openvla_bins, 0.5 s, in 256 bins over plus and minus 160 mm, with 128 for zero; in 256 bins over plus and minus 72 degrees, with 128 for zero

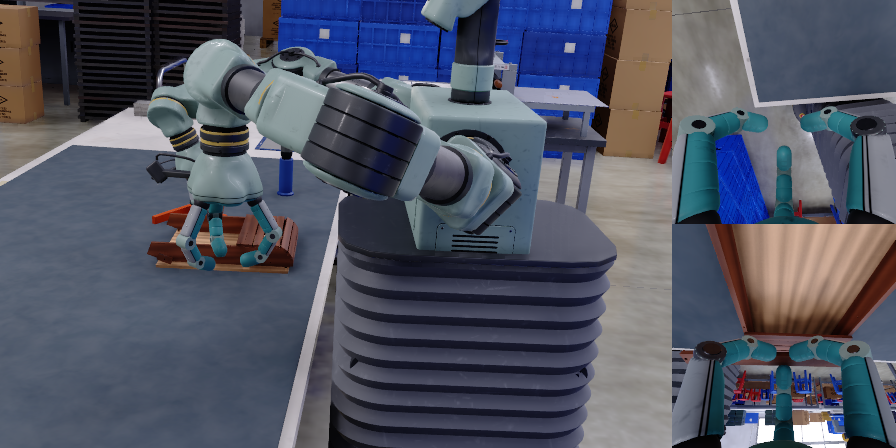R -259 -40 1693, 39 86 33, 40 -48 78, 19, tips 0 -18 131, 14 7 131, -16 9 133. L -143 51 994, -4 95 32, -35 -32 88, 40, tips 0 28 133, 24 -14 133, -24 -14 133. Base. Camera 652, 5 -94 -33

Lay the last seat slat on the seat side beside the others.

128 128 127 128 128 128 8 128 128 128 128 128 128 128 128 128 128 128 127 128 128 128 72 128 128 128 128 128 128 128 128 128 130 127 125
